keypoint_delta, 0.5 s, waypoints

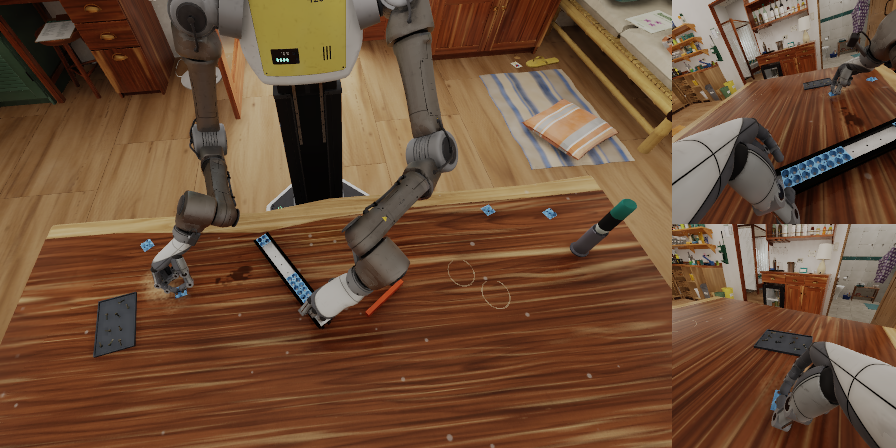R -432 848 371, 15 86 -49, -97 3 -24, 0, tips 18 43 122, 20 61 124, 7 48 68, -12 46 60. L -58 795 317, -22 94 25, 79 2 62, 24, tips 15 -23 122, 17 -79 124, 7 -47 80, -11 -44 71. Base. Camera 869, -2 83 56, 100 2 0

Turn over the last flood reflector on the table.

R511489487495519541486519538t500508497i501492496m500500500r500500500 L500500500504500503497500497t500500500i500500500m500500500r500500500 B500500500
